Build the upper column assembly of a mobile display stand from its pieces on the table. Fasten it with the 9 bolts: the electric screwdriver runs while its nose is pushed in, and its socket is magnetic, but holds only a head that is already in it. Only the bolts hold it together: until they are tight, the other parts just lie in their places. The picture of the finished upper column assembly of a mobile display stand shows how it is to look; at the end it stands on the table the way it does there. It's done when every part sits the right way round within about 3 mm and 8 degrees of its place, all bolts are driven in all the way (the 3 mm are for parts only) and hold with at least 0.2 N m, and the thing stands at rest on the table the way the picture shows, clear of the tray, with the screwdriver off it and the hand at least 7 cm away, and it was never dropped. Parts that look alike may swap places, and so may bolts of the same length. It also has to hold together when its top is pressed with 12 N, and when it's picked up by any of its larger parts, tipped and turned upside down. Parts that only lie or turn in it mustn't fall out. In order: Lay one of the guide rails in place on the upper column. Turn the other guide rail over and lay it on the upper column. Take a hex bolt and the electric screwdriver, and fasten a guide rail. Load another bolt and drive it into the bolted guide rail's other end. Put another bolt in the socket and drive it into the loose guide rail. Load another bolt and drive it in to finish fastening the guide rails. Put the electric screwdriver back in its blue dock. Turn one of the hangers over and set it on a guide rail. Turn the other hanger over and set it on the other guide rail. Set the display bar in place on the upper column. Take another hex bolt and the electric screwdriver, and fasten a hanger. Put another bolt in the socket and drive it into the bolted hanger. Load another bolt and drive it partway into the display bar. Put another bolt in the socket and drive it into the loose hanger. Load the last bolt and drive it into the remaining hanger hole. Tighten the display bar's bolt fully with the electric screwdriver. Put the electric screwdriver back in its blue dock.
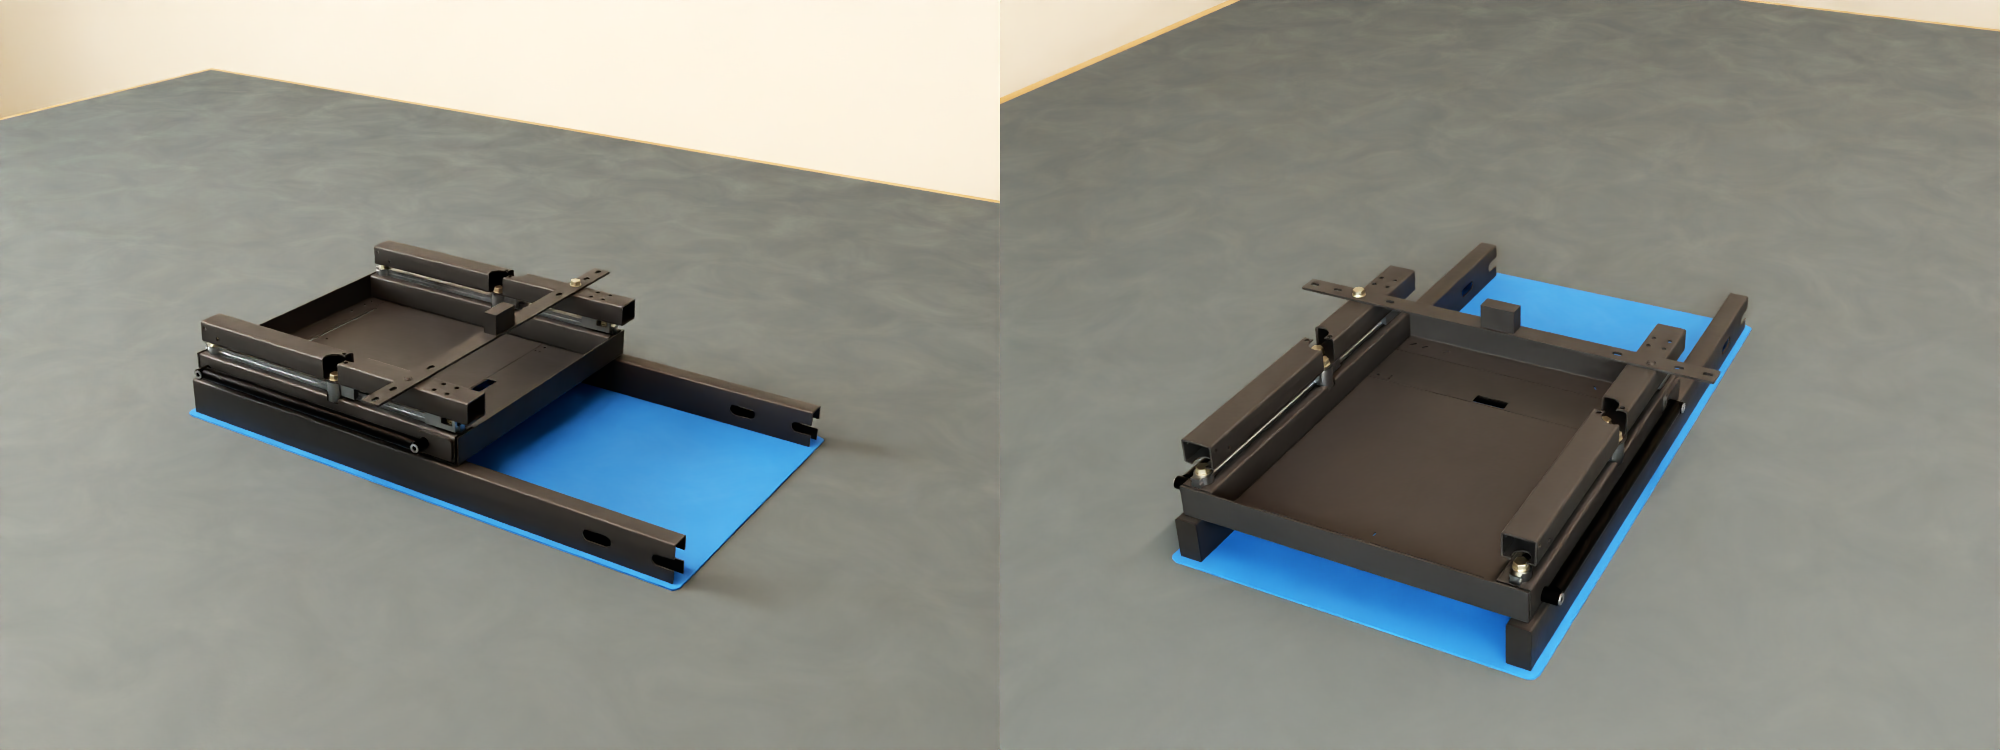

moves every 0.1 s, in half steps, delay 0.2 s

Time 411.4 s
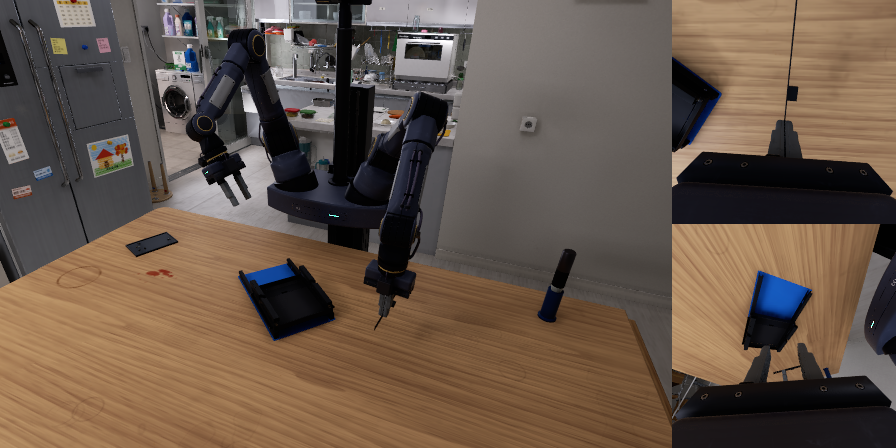C528 R439617506551583478552491585038e433517574 L534658438493600501587506451000e559548494

R563498472489490491500 L455466556496580522500
R549500482495496497500 L455466556492580523500
R528500490498500499500 L453466557488578524500
R512500497 L453466555486576525500
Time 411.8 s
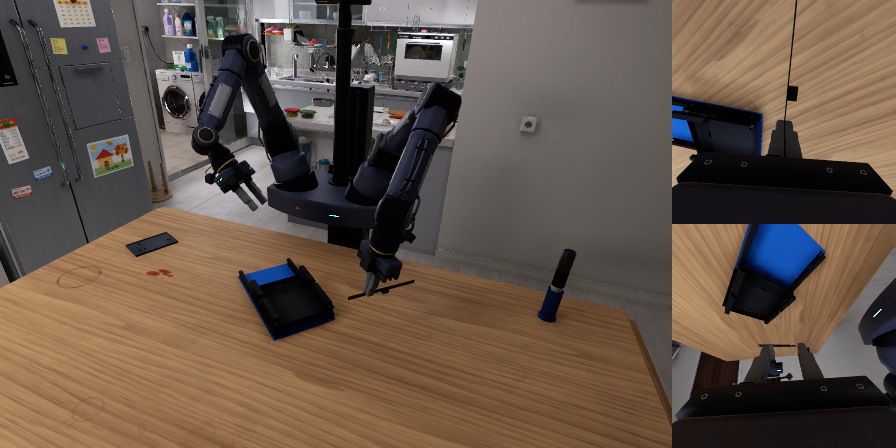C528 R455616497566571474537500593038e432520567 L524650450480598507539514409000e569543500

R504498501 L453466555484576525500
L455466554482576526500
L457464554479574529500
L457464554477572529500
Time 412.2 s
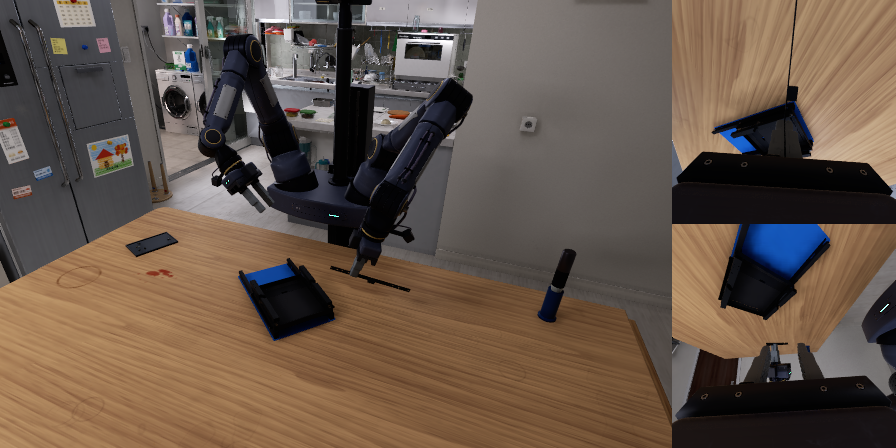C528 R457616496566570474537500593038e433520566 L515644460469594510490508401000e574542503

L455464556473572530500e540514510
L454466558471572531500
L455468556471570531500
L453468557469568531500
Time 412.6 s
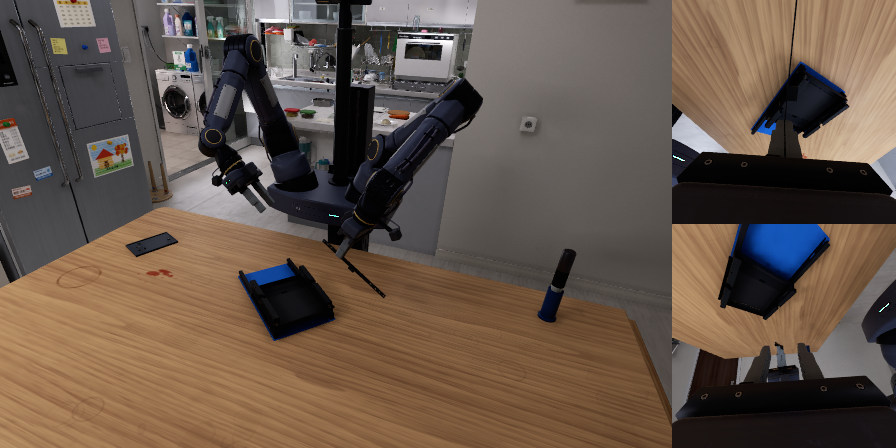C528 R457616496566570474537500593038e433520566 L505636473455588515437481424000e584544506

L453466557465566532500
L455466556462564534500
L457466554460562536500
L455466554462560535500
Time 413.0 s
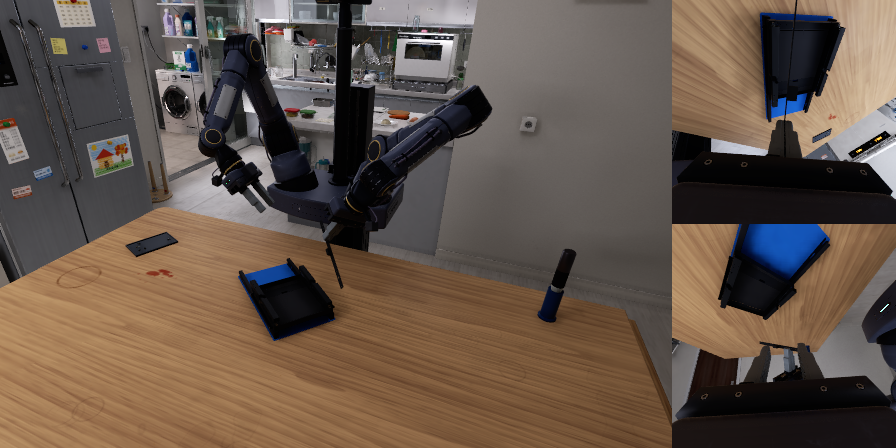C528 R457616496566570474537500593038e433520566 L496629484444581520418451469000e590548507

L452468553465554531500
L445476549475540523500
L436484545484528517500
L432492538492514508500
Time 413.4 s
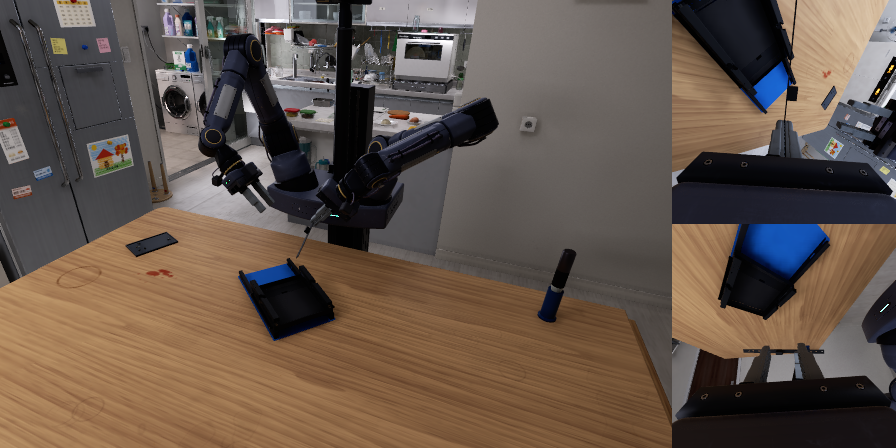C528 R457616496566570474537500593038e433520566 L488624493436573523427433512000e594554505

L434498531
L449498525498500501500
L469496515
L488496508
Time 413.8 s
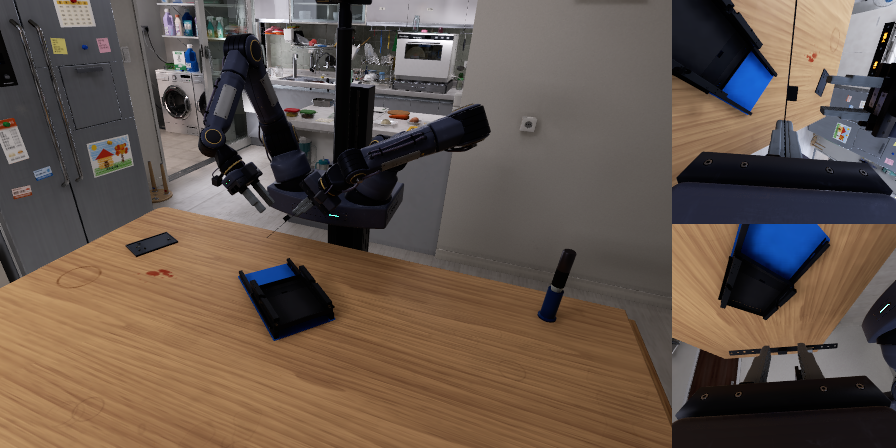C528 R457616496566571474537500593038e433520566 L474622501434570526435429526000e586555499

hold
hold
hold
hold
hold
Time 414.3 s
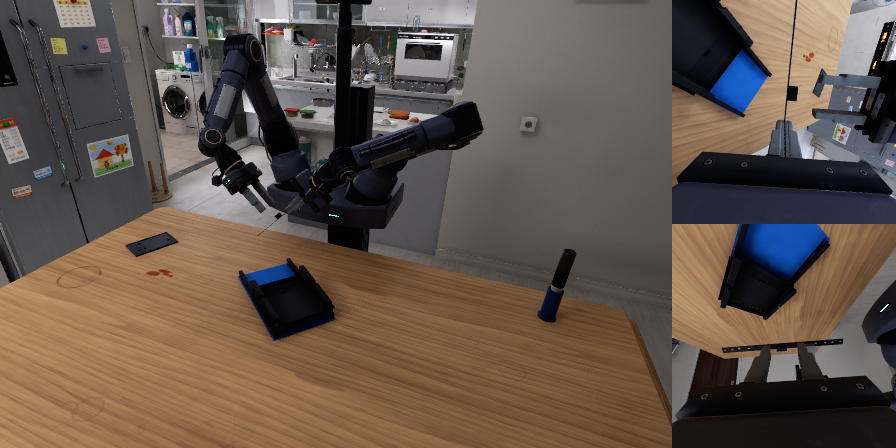C528 R457616496566570474537500593038e433520566 L470621503434570526435429527000e582554497

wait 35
R502500499
R509502495
R518504489501500502500
R527508484
R529512484501500502500
R527514486
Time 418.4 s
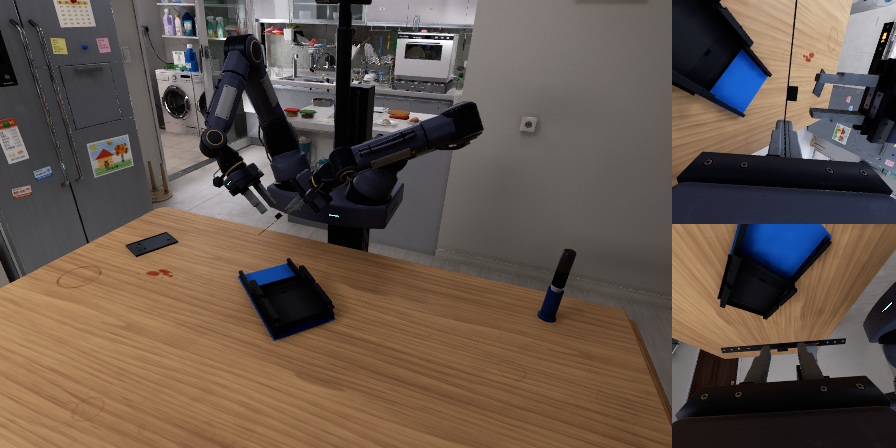C528 R459617495566571474537500593038e433520565 L470621503434570526435429527000e582554497

R523514492
R513510496500502500500
R506506500
hold
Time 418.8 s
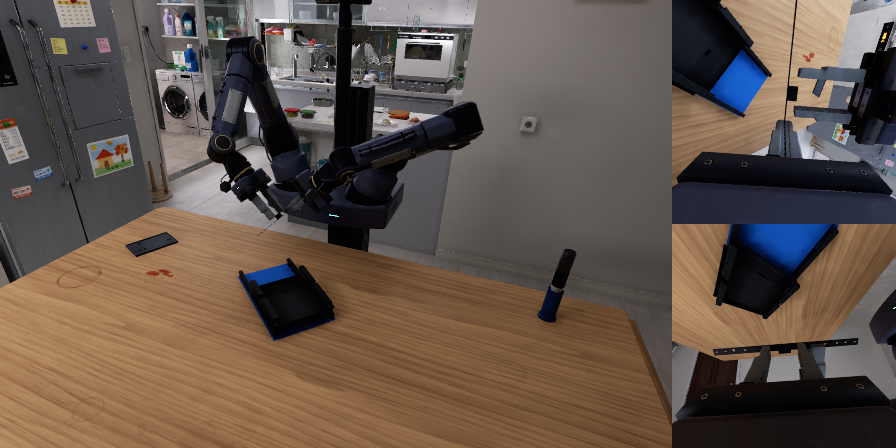C528 R464619491565571474537500593038e435522561 L470621503434570526435429527000e582554497

hold
R499498502500500500462
hold
hold
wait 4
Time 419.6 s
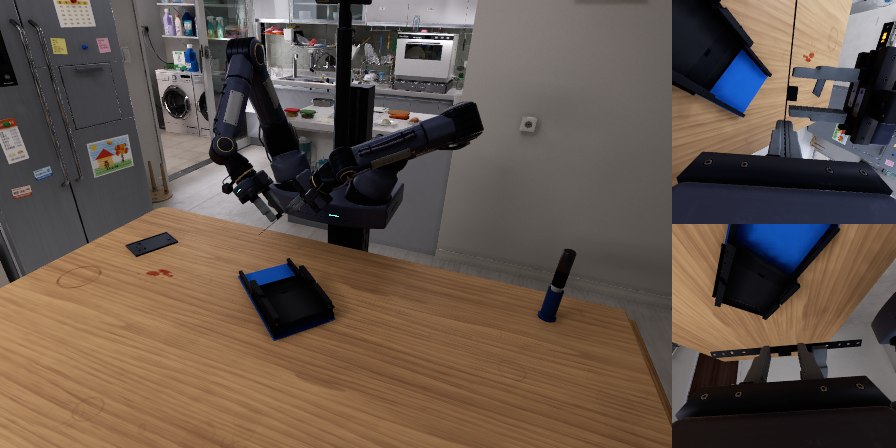C528 R465620491565572474537500593038e436522561 L470621503434570526435429527000e582554497

hold
hold
hold
hold
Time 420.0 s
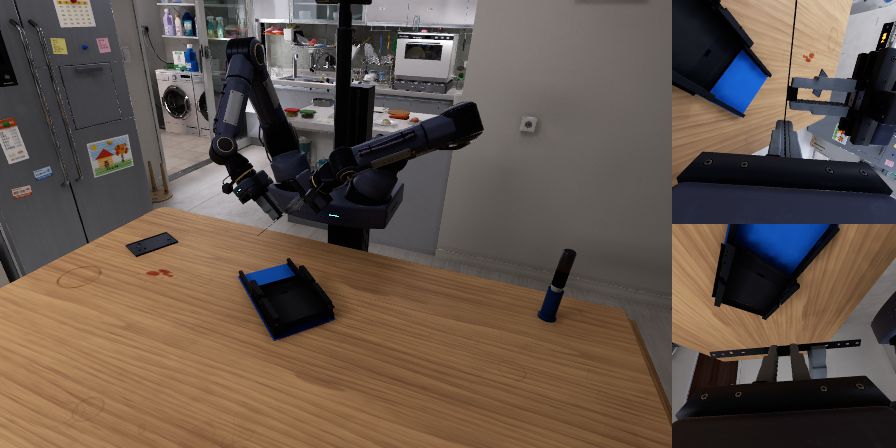C528 R465620491565572474537500593017e436522561 L470621502434570526435429526000e582554497

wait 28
L501500504500500500521
hold
hold
hold
hold
hold
hold
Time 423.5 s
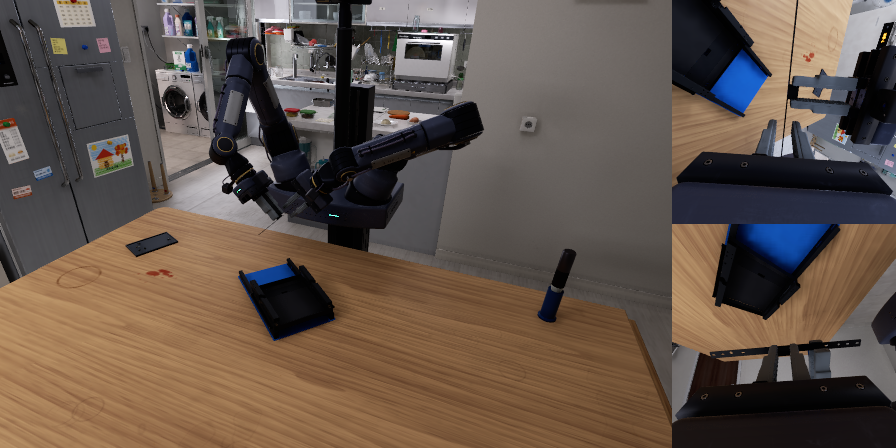C528 R465620491565572474537500593017e436522561 L470622503434570526435429526021e582554497

L506492498
L515482494
L532468487501498498500
L547458483503496497500
R501502502497494503500 L560462477509484489500
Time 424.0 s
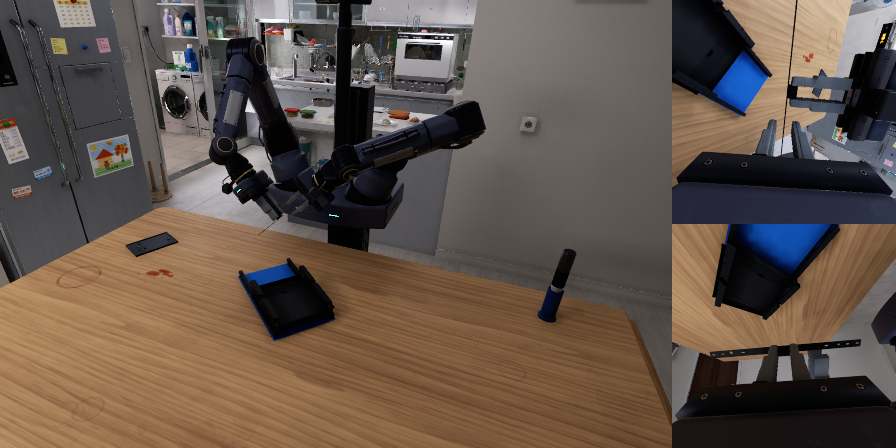C528 R465620491565572474537500593017e436522561 L473619502434570526435429526021e584554498

R500508500491484511500 L573474471517468481500
R501516498483470519500 L581488469527454470500
R503522495475458528500e519506484 L588500465533444462500
R502528491468446536500 L593504462536436457500
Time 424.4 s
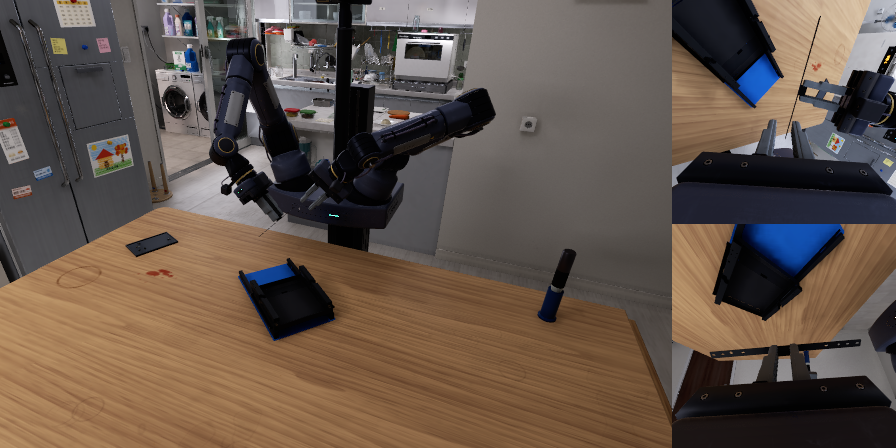C528 R465622491562574476527508596017e436523559 L488613495439576521423437504021e593545512

R499530490465440539500 L596506463536432457500
R499530490465436539500 L594506465532430460500
R500530492469434538500 L592504464529428461500
R502530493475432536500e527512476 L594504464523428463500
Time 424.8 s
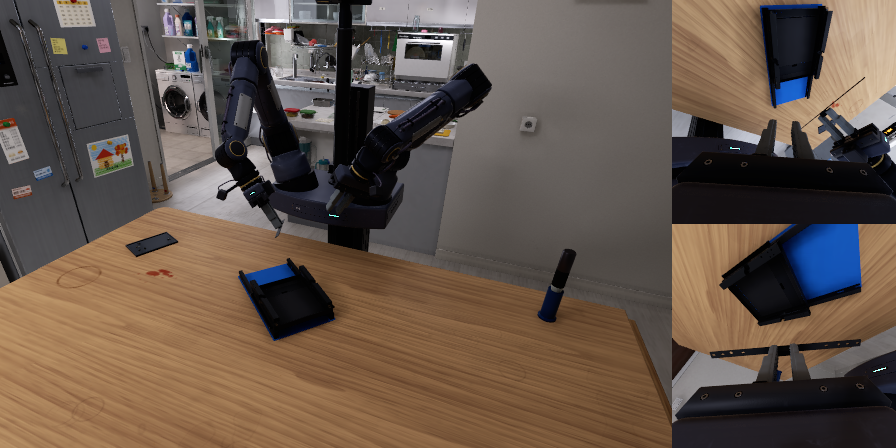C528 R465628488550584481481532593017e440524556 L507614487454587516419466452021e589532524

R500530494478430533500 L596506463519426464500
R500532494480428533500e511516472 L598508462515422465500
R500530492482428532500e489518476 L596506463511422466500
R500530492484426531500e477524475 L595506461508422469500
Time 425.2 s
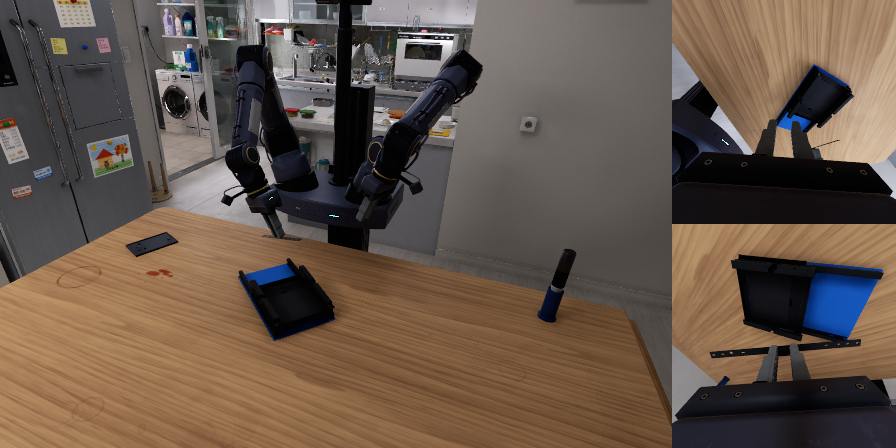C528 R466635486536593488432535564017e444527551 L527615479470595510452494413021e585526531

R498528492486428531500e470526475 L591506460504422470500
R500530494488424530500e469532471 L591506460500422471500
R500528492493424527500e470538467 L584504466499426473500
R500530492497424526500e468548461 L570502474500440479500
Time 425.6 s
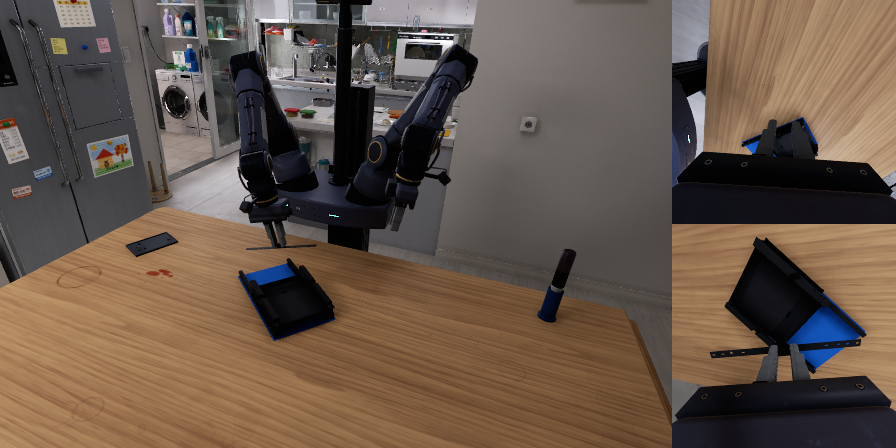C528 R466641484521597493405522523017e440531546 L544617471486599503499503400021e583524533

R497528490501424525500e468552459 L549500482500456484500
R498534492502436522500e474554459 L527500492499476490500
R498540494500450516500e473556464
R499546498499468511500e474556468 L501498502
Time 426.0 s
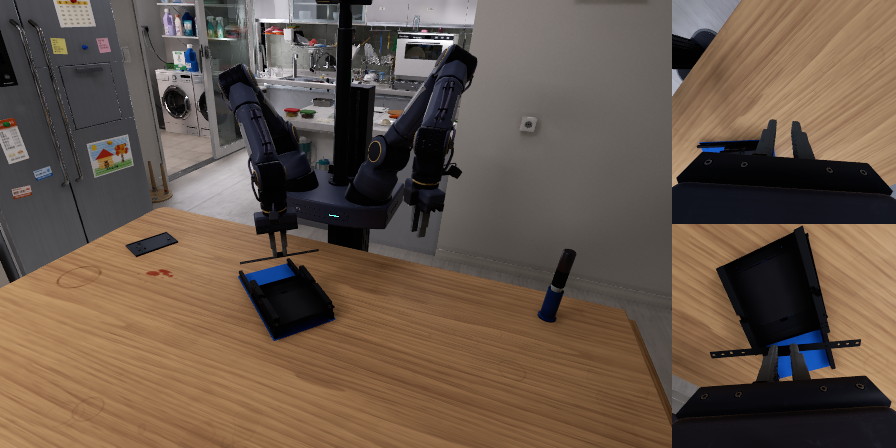C528 R466648482503600499406503465017e432542537 L558618466500600500538500408021e582524532

R498550499499484504500e475552472
R498542501
R499532502500500500500
R501516502
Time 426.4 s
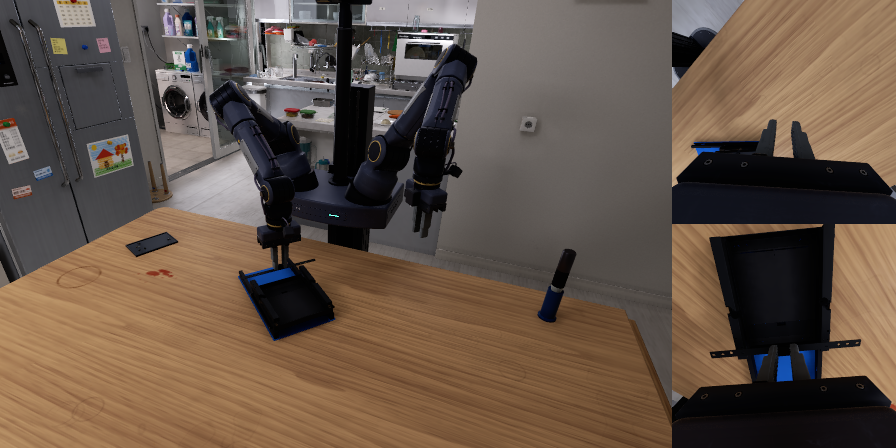C528 R466658481499600499413499451017e428552531 L558618466500600500539500408021e582524532

hold
hold
hold
hold
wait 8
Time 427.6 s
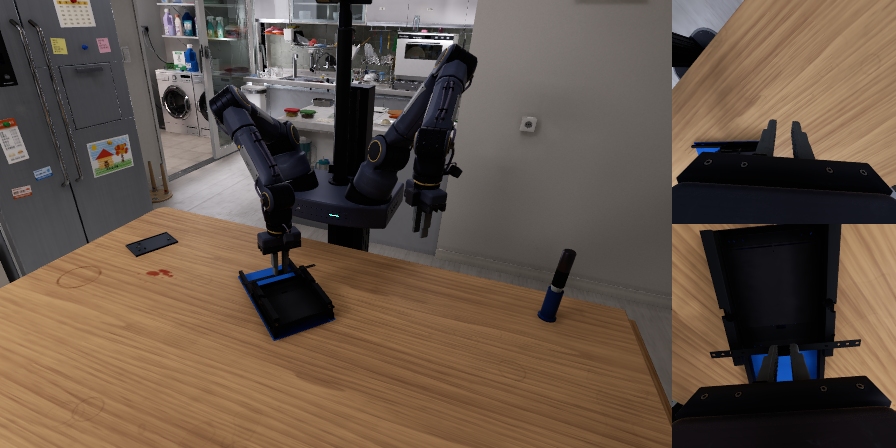C528 R466660481498600499413498451017e429553531 L558618466500600500539500408021e582524532

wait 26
R501500502
R504502499
R505504496
R507508494499500498500
R505508495
R501506498
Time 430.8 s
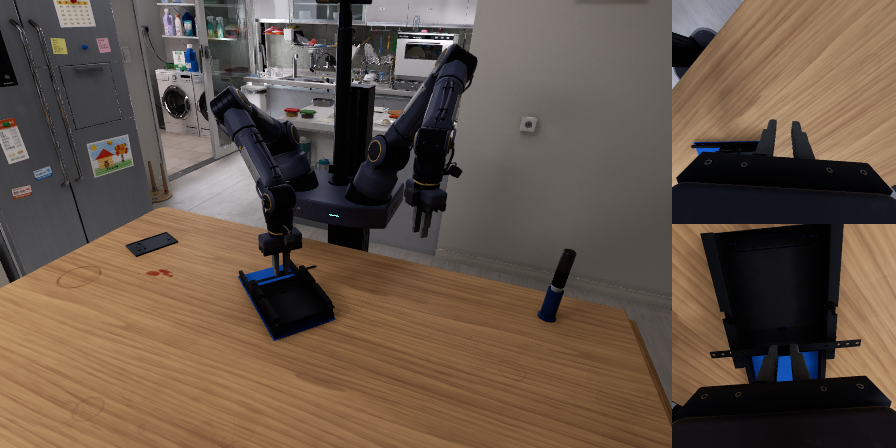C528 R467661480499600499413498451017e429554530 L558618466500600500539500408021e582524532

R501504502
hold
hold
hold
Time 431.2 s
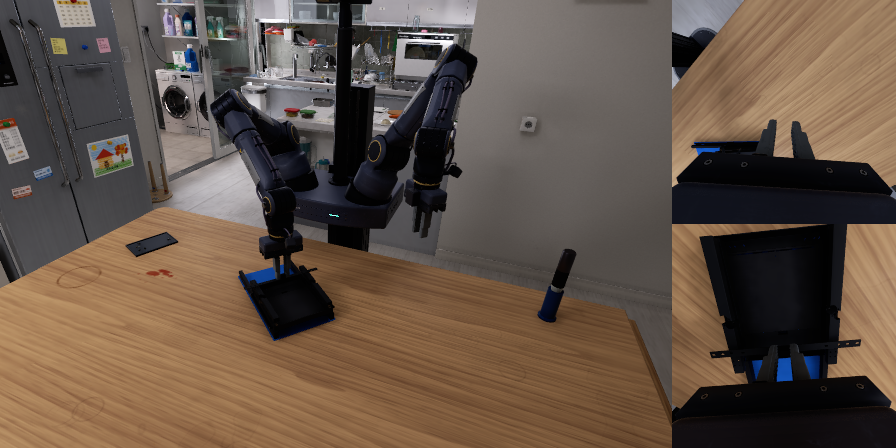C528 R468663479499600499413499451017e430556529 L558618466500600500539500408021e582524532

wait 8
R501502502
hold
R499502502
R499502502
R499504502
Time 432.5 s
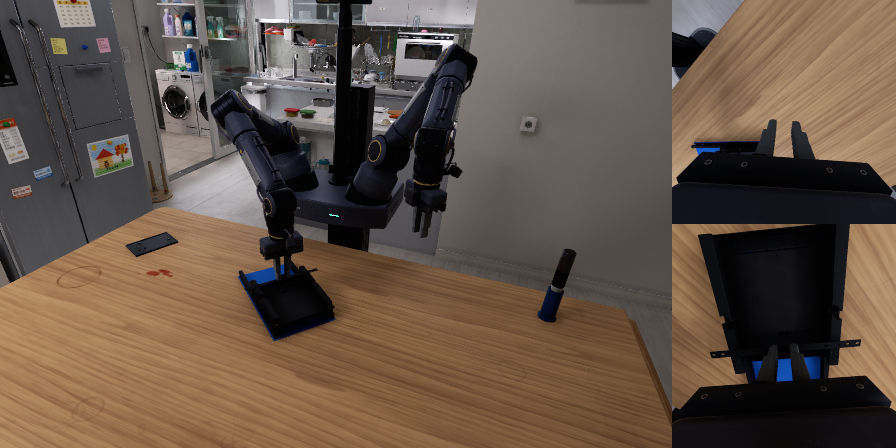C528 R468663479499600499413499451017e430556529 L558618466500600500539500408021e582524532

hold
R499502502
hold
R499502502
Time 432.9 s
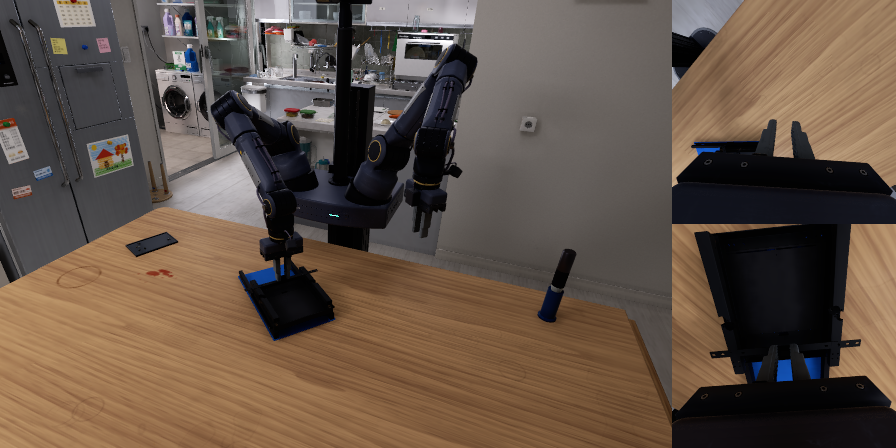C528 R468664479499600499413499451017e430557528 L558618466500600500539500408021e582524532

R499498502
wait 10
R499498502500500500517
hold
hold
hold
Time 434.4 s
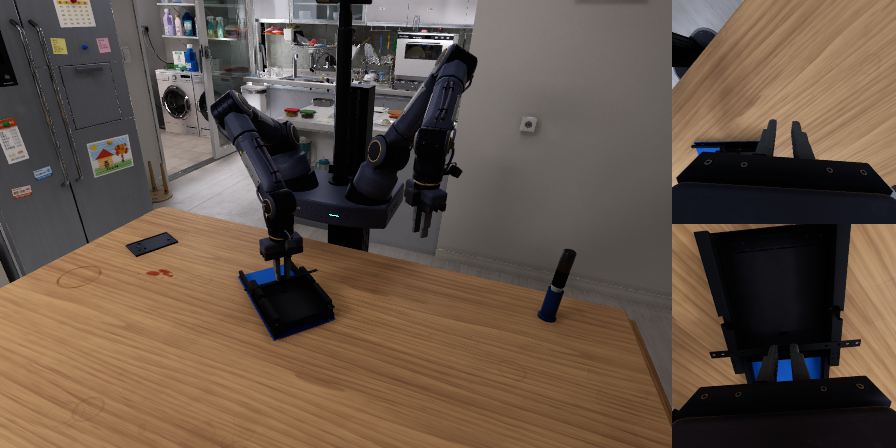C528 R468664479499600499413499451017e430557528 L558618466500600500539500408021e582524532

hold
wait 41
R501496502 L503498503500498500539
R501486502 L517500501500496500500
R501468502 L539500499500492500500
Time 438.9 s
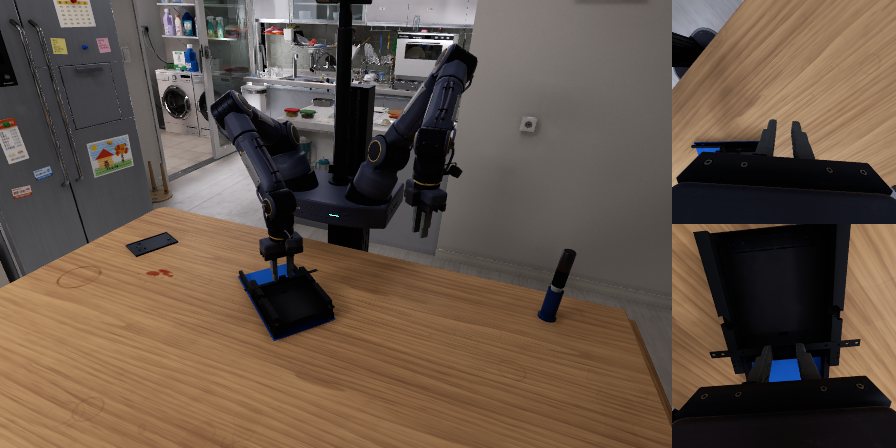C528 R468664479499600499413499451034e430556528 L558618466500600500539500408021e582524532

R499450502 L566500498500484500500
R495438505498508501478 L589500498500478500500
R480446512500524500500 L600504501500476500500
R464460518500542500500 L609504503499476498500
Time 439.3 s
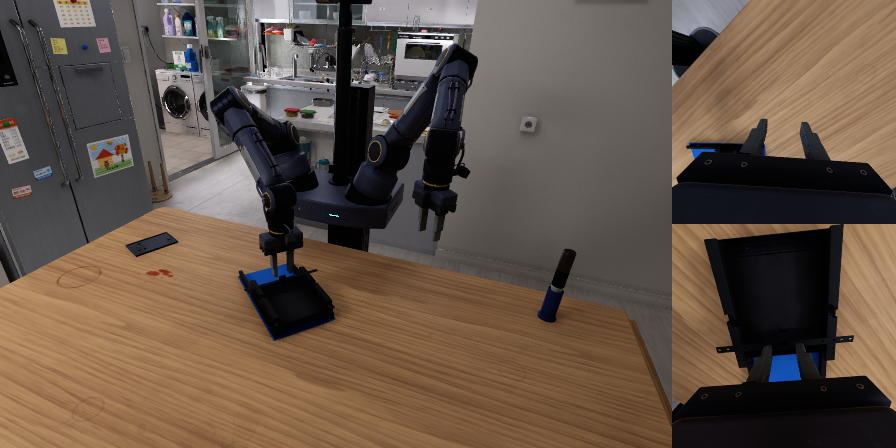C528 R468656479499600499412499452034e429551532 L568618465500600500546500411060e584524534

R444482530500564500500 L607504503499476498500
R430496538499582498500 L610504500499474498500
R423506542499590498500 L613502502500474500500
R424508540500590500500 L610502500500474500500
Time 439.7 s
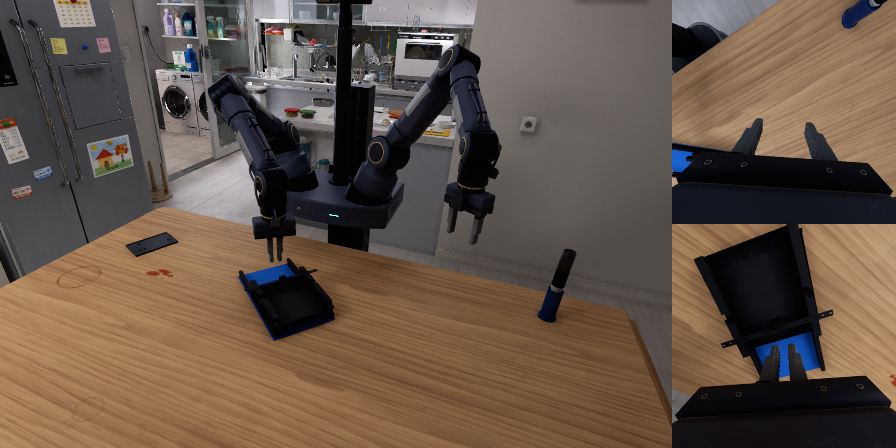C528 R459650484499600499401499486012e425544539 L590619465500600500561500421060e587525535

R424508542500590500500 L610504499498474501500
R423508542500592500500 L612506498499474498500e537532485
R423508542500592500500 L612504498499474498500
R426508541500592500500 L610504499499474498500
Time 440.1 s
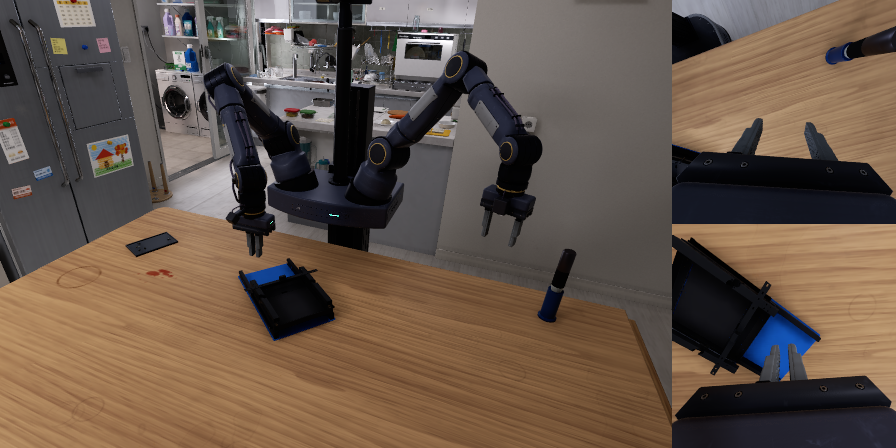C528 R445651491499600499409500541012e422540544 L610620464500600500573501432060e591528533

R424508540499592498500 L609506497499474498500
R422508540499592498500 L607506497499474498500
R420508541500592500500e495488518 L603506498500476500500
R422508540500592500500 L592504501498480501500
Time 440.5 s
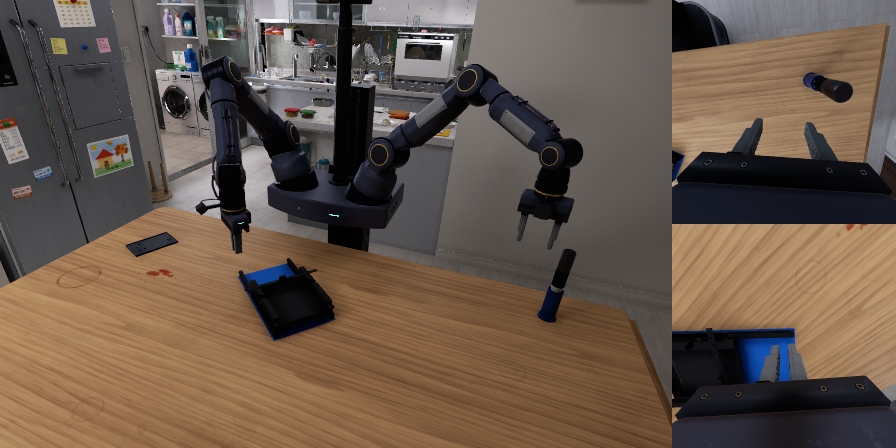C528 R430653499500600499454501589012e419536550 L634622463500600500585500447060e599536529

R423508538500590500500 L569502502498484499500
R418510540500592500500 L546498502499490498500
R421508538500590500500 L519498501
R422506540500594500500 L504498501500498500500
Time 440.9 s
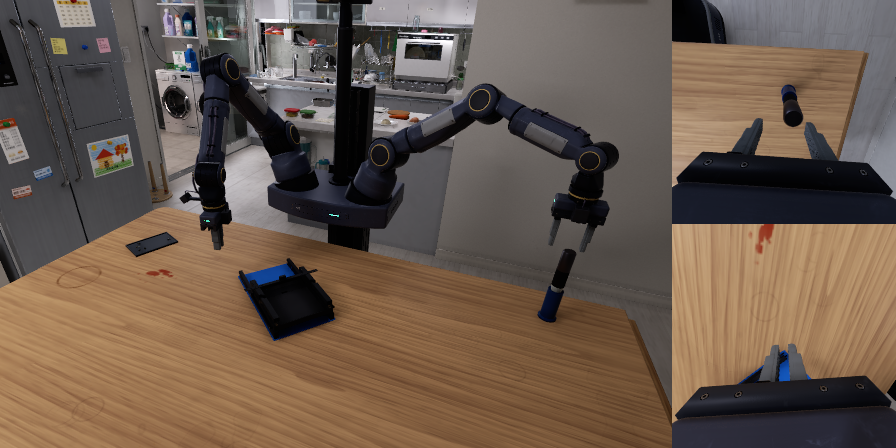C528 R414655507500600499518501598012e417534554 L653623463500600500592500460060e606547524

R423508542500594500500 L499498502
R421512543500592500500
R421512543500590500500
R422510540500590500500
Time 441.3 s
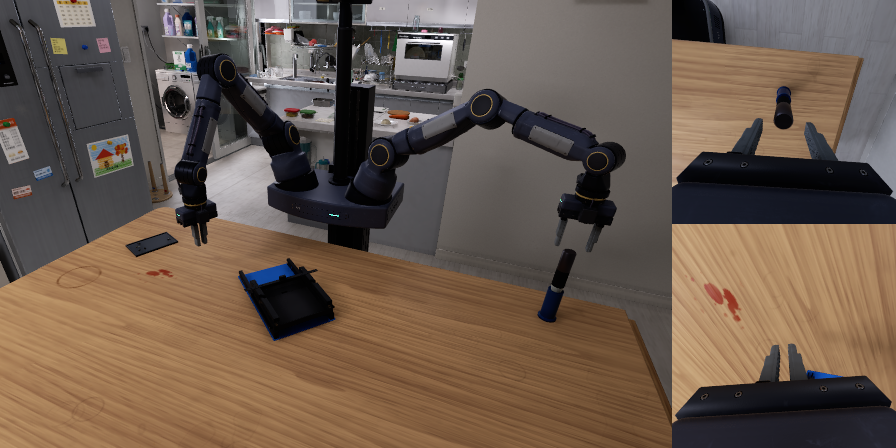C528 R396658516500600499580501560012e413534557 L655623462500600500593500462060e607550523

R422510540500592500500
R422510540500592500500e485518492
R426508539500590500500
R426506539500592500500
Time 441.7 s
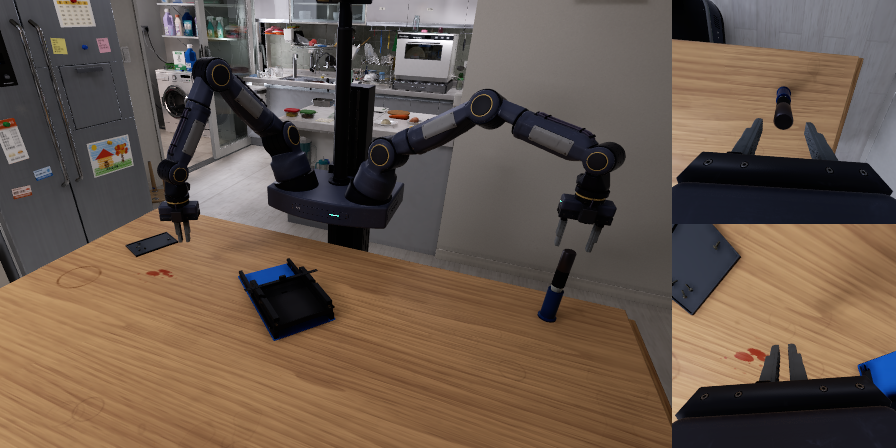C528 R380660524500600499600500499012e409537557 L655623462500600500593500462060e607550523

R424504542500592500500
R424506542500592500500
R424508542500590500500
R424508540500590500500
